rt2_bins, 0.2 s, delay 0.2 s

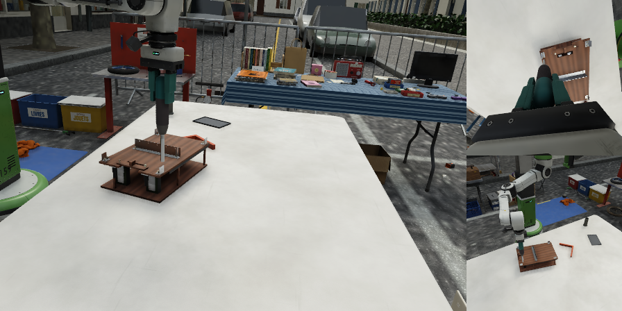R 772 -414 1042, 0 0 -100, -95 31 0, 32. Base. Camera 1051 -1332 1266, -9 93 -36, 99 13 7

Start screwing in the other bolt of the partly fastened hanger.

0 126 125 126 128 128 128 255 128 128 128
